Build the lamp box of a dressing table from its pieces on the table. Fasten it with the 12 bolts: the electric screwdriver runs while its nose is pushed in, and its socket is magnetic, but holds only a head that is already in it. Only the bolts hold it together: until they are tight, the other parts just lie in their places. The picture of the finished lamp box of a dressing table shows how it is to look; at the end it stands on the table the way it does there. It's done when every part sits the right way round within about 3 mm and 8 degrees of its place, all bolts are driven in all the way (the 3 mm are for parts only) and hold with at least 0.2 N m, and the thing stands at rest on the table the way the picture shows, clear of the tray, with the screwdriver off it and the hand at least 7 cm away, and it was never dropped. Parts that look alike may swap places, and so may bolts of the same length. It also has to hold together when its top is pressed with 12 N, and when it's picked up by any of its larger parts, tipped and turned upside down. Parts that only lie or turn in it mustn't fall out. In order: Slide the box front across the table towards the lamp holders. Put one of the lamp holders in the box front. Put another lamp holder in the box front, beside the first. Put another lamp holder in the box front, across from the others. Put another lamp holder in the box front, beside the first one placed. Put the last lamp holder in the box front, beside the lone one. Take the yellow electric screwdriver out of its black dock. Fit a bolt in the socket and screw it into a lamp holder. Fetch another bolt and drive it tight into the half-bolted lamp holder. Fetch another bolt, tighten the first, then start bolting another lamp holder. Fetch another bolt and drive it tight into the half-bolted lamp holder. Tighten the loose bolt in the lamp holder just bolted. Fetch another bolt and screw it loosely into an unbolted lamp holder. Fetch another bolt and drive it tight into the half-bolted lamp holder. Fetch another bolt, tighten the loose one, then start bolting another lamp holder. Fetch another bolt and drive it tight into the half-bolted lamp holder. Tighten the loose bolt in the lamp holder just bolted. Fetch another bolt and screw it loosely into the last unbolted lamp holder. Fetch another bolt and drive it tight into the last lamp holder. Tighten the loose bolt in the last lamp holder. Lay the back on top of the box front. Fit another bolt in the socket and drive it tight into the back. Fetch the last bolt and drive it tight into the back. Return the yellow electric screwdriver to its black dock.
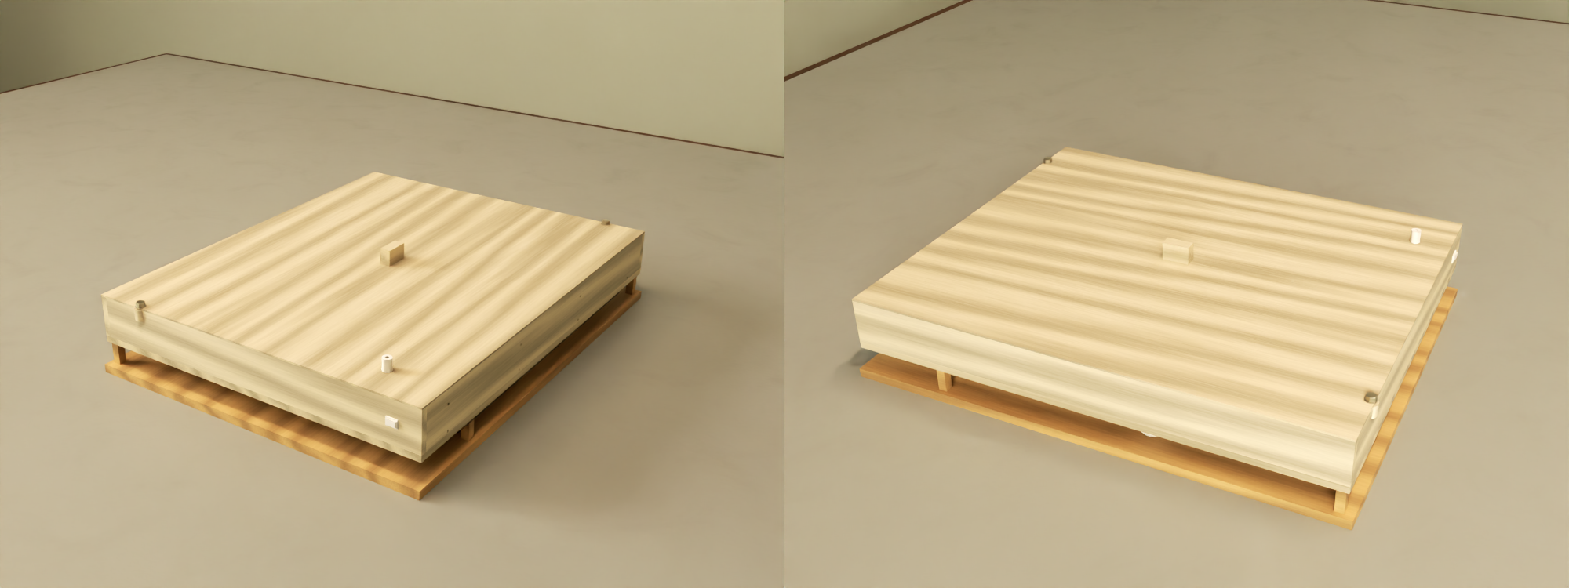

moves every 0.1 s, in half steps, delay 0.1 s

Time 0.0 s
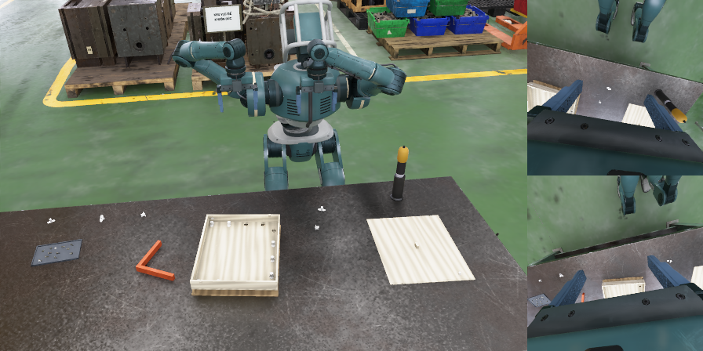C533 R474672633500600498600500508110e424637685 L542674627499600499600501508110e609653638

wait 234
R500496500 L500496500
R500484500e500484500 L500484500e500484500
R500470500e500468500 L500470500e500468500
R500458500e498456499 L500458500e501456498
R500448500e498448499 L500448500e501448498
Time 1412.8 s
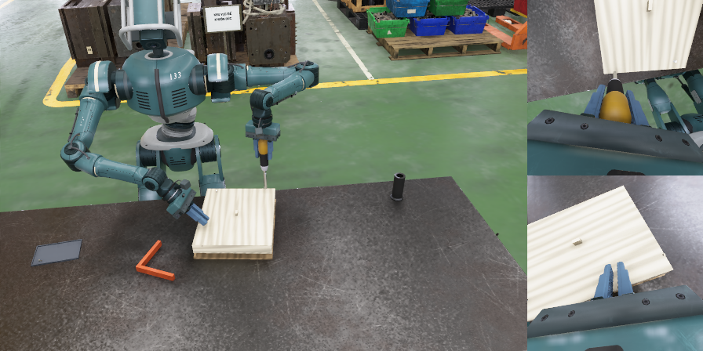C533 R447735554568572485479500402010e339688588 L496705603500600499406501535036e538655666

hold
hold
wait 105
R500506500
R500510500
R500512500
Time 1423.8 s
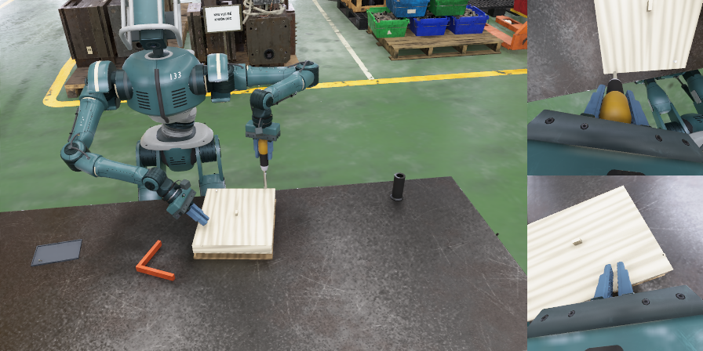C533 R447735554568572485479500402010e339689588 L496705603500600499406501535036e538655667

R501512498
R498512499
R497512501
R500500500 L500498500500500500500
hold
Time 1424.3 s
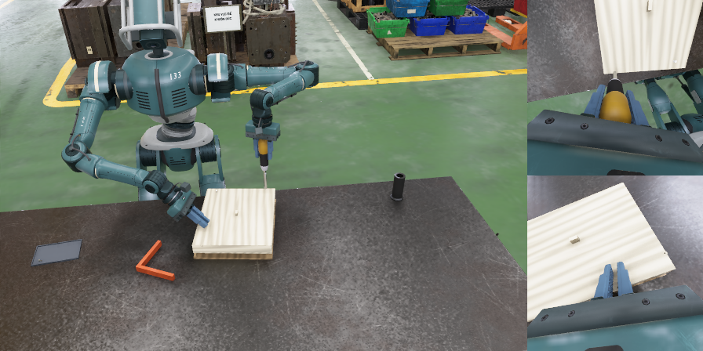C533 R447737553568572485479500402010e340690589 L496705603500600499406501535036e538655667

R500500500
hold
hold
hold
R498502499
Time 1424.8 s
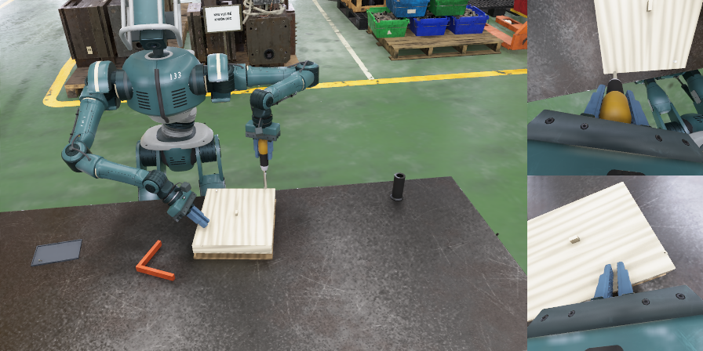C533 R447737553568572485479500402010e340690589 L496705603500600499406501535036e538655667

R500504500
R500506500
hold
hold
hold
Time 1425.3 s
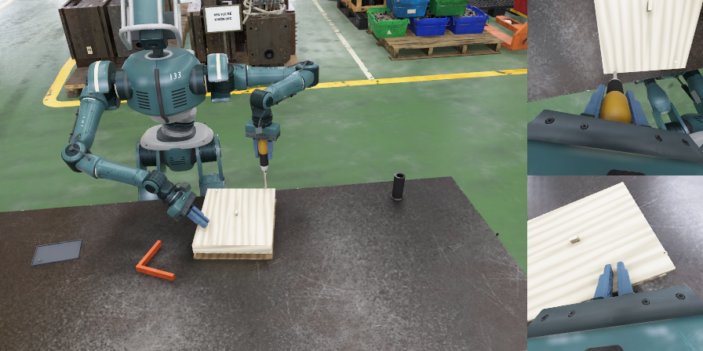C533 R447737553568572485479500402010e340690589 L496705603500600499406501535036e538655667

hold
hold
hold
hold
hold
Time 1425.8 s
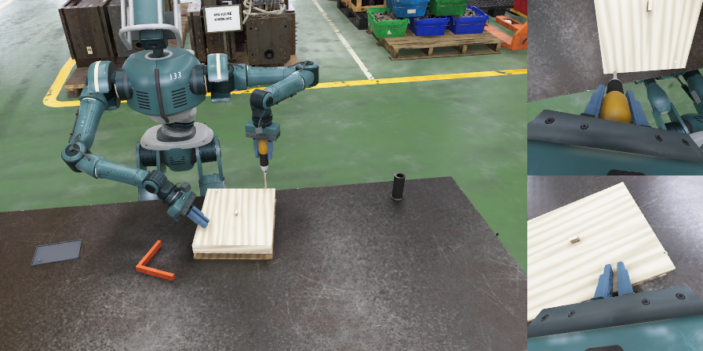C533 R447737553568572485479500402010e340690589 L496705603500600499406501535036e538655667

hold
hold
hold
hold
hold
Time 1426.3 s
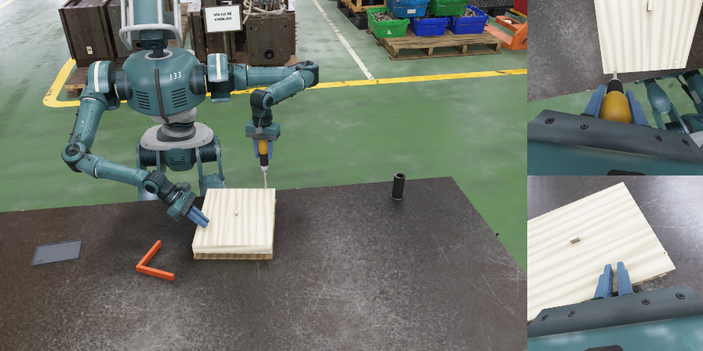C533 R447737553568572485479500402010e340690589 L496705603500600499406501535036e538655667

L500500500
L501502498
L503504499
L502508501
L502512501
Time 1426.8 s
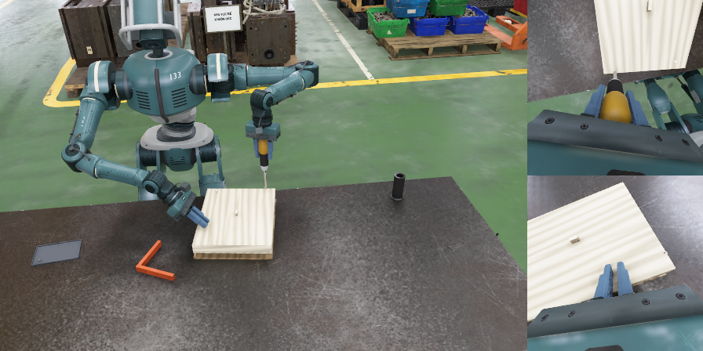C533 R447737553568572485479500402010e340690589 L496705603500600499406500535036e538655667

L502512501
hold
hold
hold
hold
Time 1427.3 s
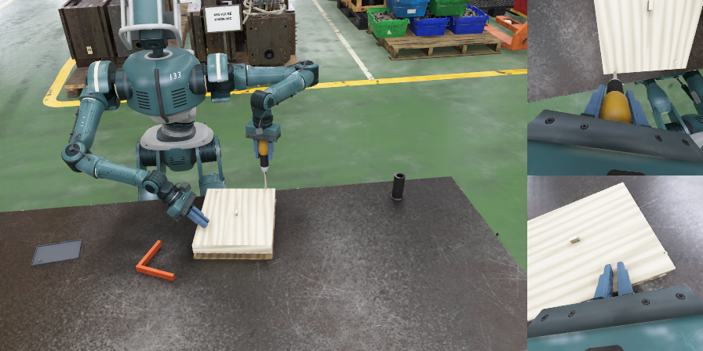C533 R447737553568572485479500402010e340690589 L497706603500600499406500534036e538655667

hold
hold
hold
hold
hold
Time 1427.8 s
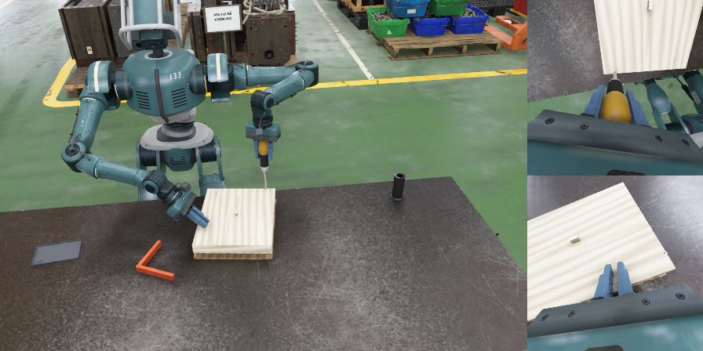C533 R447737553568572485479500402010e340690589 L497706603500600499406500534036e538655667

hold
hold
hold
hold
hold
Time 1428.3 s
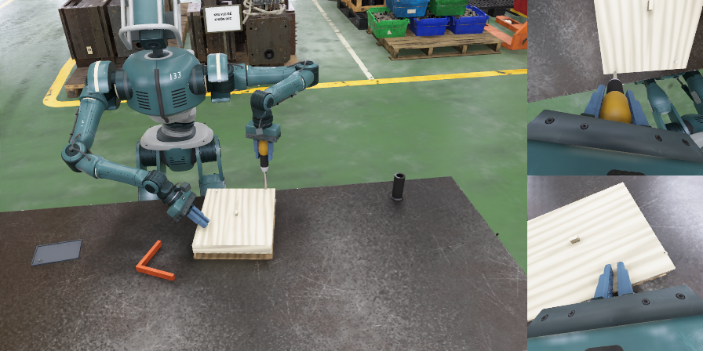C533 R447737553568572485479500402010e340690589 L497706604500600499406500534036e538655667

hold
hold
hold
hold
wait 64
L503502499501496498500
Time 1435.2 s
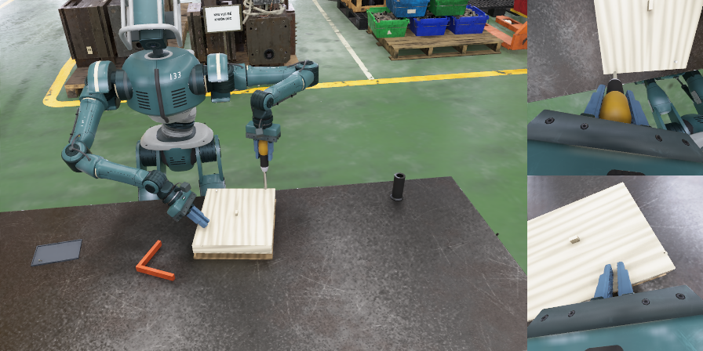C533 R447737553568572485479500402010e340690589 L497706604500600499406500534036e538655667

L503498499501494498500
L503496499501494498500
L502492501
L502486501501498498500
hold
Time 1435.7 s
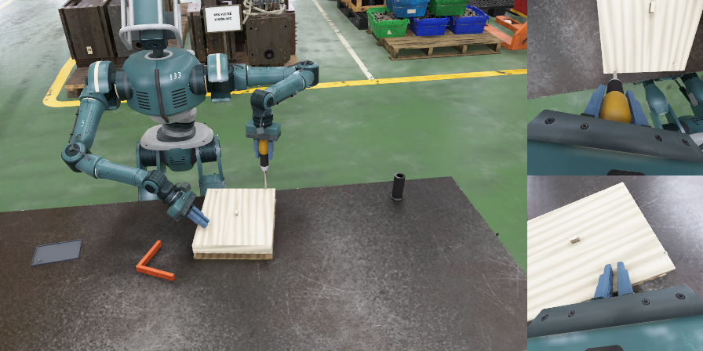C533 R447737553568572485479500402010e340690589 L497705604500600499405500531036e538655667

L498496499
hold
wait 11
R500504500 L500494500
R498496499 L500486500
R493484501 L500478500
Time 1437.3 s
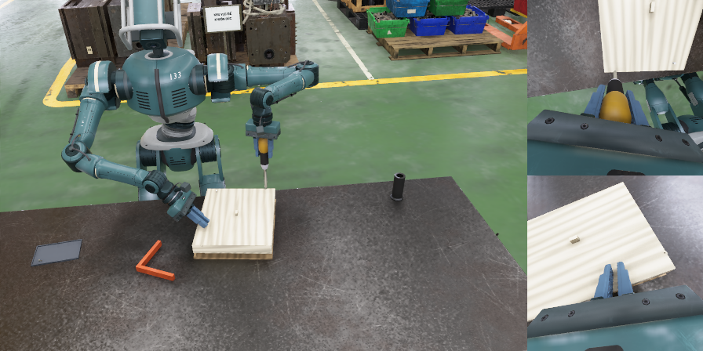C533 R447737553568572485479500402010e340690589 L497704604501600500405501531036e538655667

R478470504 L498474499
R458468507 L497476501
R433474508 L498486499
R413482511 L498494499
R405488509
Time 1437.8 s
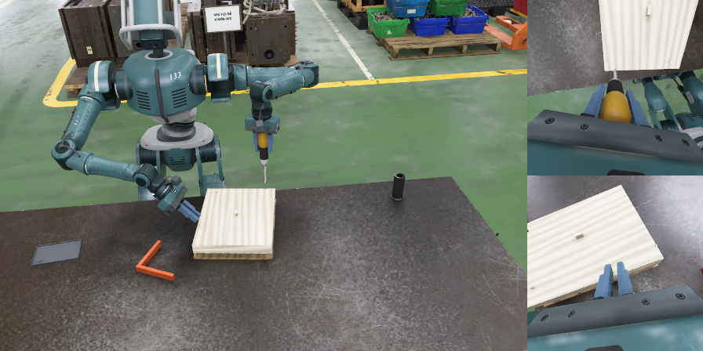C533 R437731555568572485479500402010e330687589 L496699604501600500405501530036e538655666

R405492509
R404496511 L500498500
R403498513502500501505
R403498508505504503500
R403502499511510506500e437474535
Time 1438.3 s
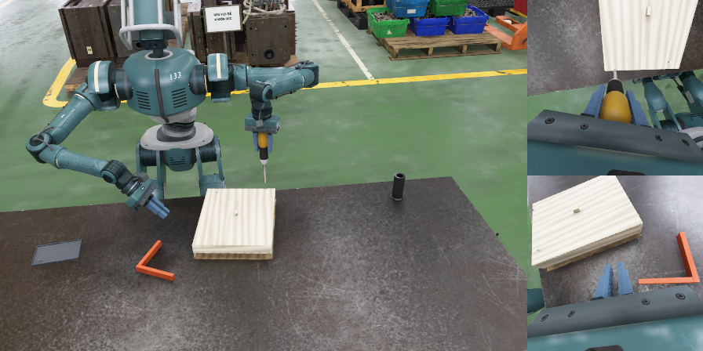C533 R411729557567572485479500402011e306684598 L496699604501600500405501531036e538655666

R402510490520518510500
R400516484527526514500
R403516479530532516500
R404518477531534518500
R402520476531536518500
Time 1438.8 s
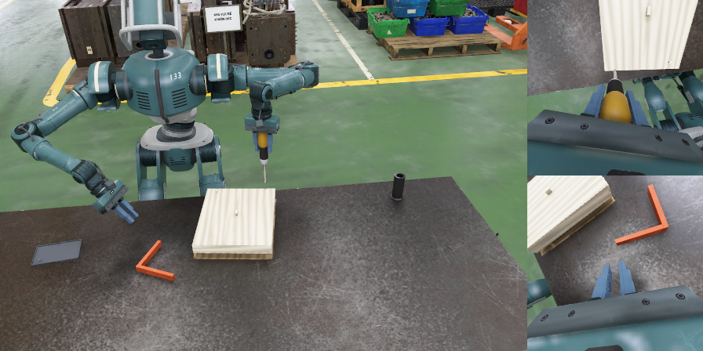C533 R385731554557581488459515410015e293678606 L496699604501600500405501531036e538655666

R400522475528538519500
R399518473526538520500
R398518472523540521500
R399520473523540521500e496482500
R400520475520540522500
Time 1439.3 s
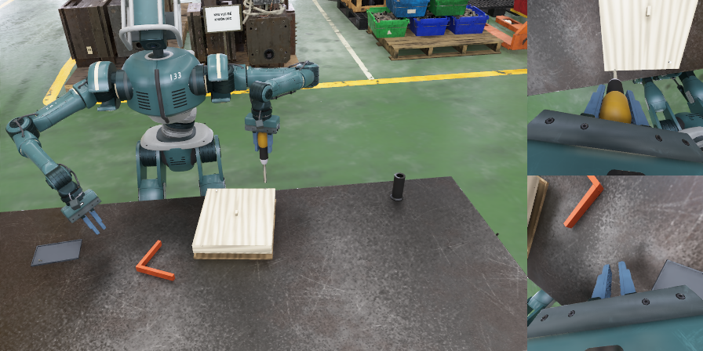C533 R358736547538592493427525436015e289674609 L496699604501600500405501531036e538655666

R403516474518542523500
R402516476516542522500
R403516479513542523500
R405520480513542523500
R406518476510542523500
